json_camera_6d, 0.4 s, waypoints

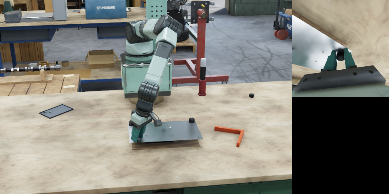R -36 166 1664, -21 83 52, -60 31 -73, 27. Camera 838, -2 -93 -38
{"arm": {"position": [-0.036, 0.166, 1.664], "rotation": [0.772, 0.466, -0.433, -0.602, 0.313, -0.735], "gripper": 0.027}}

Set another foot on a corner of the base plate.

{"arm": {"position": [-0.036, 0.163, 1.663], "rotation": [0.783, 0.415, -0.463, -0.601, 0.313, -0.735], "gripper": 0.023}}
